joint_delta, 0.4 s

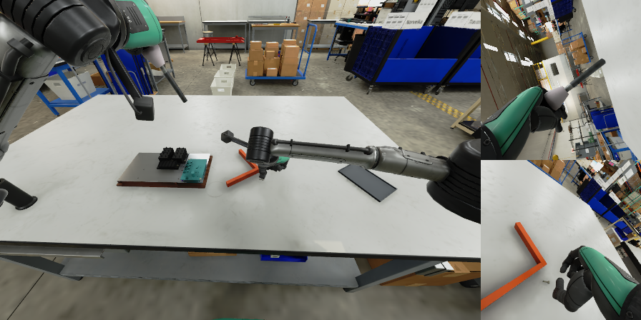R joints 97 29 -93 103 45 -96 106, 563 -74 35, 2 -2 -100, 85 -53 2, 3, tips 17 33 106, 18 60 107, 6 44 74, -10 40 65, -21 39 59. L joints 82 45 -40 127 15 -92 -17, 583 230 384, 66 69 -29, -75 64 -19, 0, tips 15 -62 116, 21 -47 118, 4 -28 113, -9 -36 72, -23 -36 70. Torso joints 152. Base. Head 2 29. Camera 199 3 435, 73 2 -69, 3 -100 -1

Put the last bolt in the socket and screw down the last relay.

R501499484513495519503501t500499500i500501500m500500500r500500500l500500500 L505497503499505495499501t512487491i498511494m500501499r500497492l502496489 T499 B500500500
